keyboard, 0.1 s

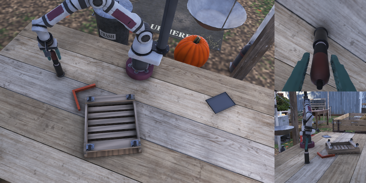R -388 846 767, -4 98 18, -98 0 -18, 42. Camera 986, 6 83 56, 100 -7 0

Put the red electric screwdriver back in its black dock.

> z8
